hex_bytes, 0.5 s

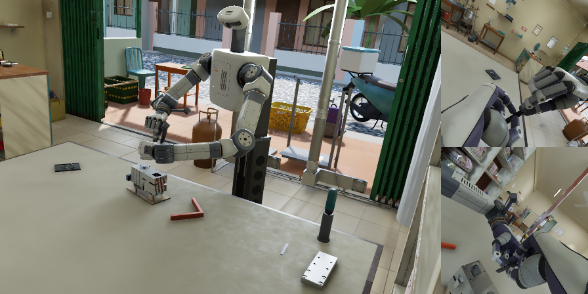R -230 535 1529, -13 86 -50, -15 -51 -84, 0, tips 15 36 124, 16 58 125, 6 43 73, -10 40 65, -21 39 59. L -232 566 1520, 17 34 92, 98 0 -18, 0, tips 18 -37 106, 18 -58 108, 7 -45 64, -10 -43 56, -22 -41 52. Base. Camera 778, 3 34 94, 100 -9 0

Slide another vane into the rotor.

8028097F8800800800F747FA7A780D7FA84781B80A7FF81D8007F381D8067FF81C800800800800800800FE9800800800800800800800800800800800800800800800800800800
